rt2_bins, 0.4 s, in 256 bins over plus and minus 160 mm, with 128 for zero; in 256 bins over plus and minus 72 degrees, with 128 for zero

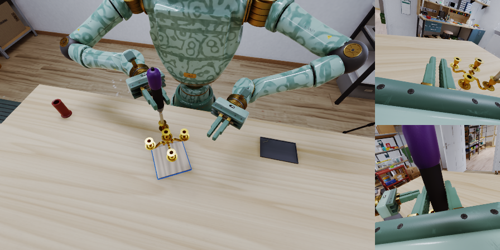R 497 -19 293, 72 70 0, 70 -72 0, 29. L 523 146 215, 90 -42 -10, -42 -91 0, 9. Base. Camera 827 130 690, -56 -12 -82, -21 98 0

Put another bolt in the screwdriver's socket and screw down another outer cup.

0 128 128 127 128 128 128 252 128 128 128 128 128 128 233 128 128 128
